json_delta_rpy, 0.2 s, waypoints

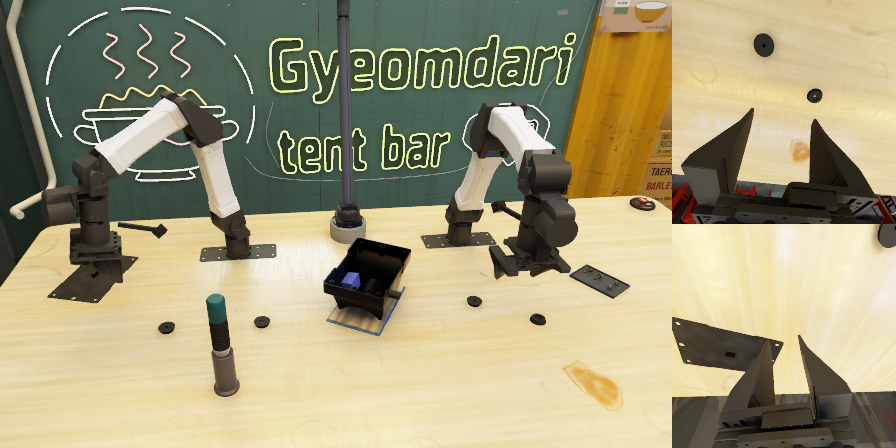R 236 -552 73, 5 -15 -99, 97 25 2, 36. L 400 296 126, 3 0 -100, 0 100 0, 75. Camera 1266 -185 761, -86 10 -49, 12 99 1

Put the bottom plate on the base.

{"right": {"position": {"x": -28.7, "y": -26.5, "z": -6.9}, "rotation": {"roll": -1.5, "pitch": -0.7, "yaw": -9.4}}}
